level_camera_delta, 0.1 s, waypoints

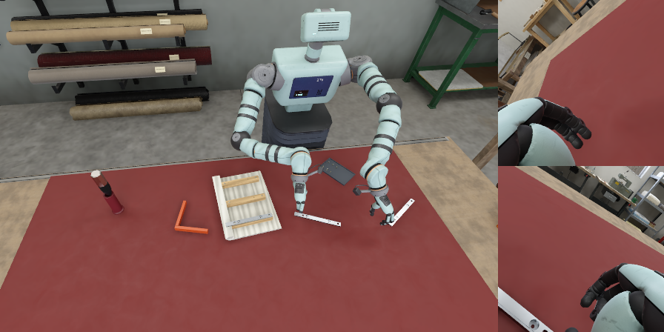R 225 920 596, 19 98 -9, -27 -4 -96, 16, tips 14 19 90, 14 59 91, 5 36 62. L 507 904 540, 1 100 0, -64 1 77, 33, tips 13 -16 105, 20 -62 105, 5 -62 105. Base. Camera 981, 1 75 66, 100 -1 0

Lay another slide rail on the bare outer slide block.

R500545500501500499501t500501499i500500500m500500500 L499501501500500500500t500500500i500500500m500500500 B500501500
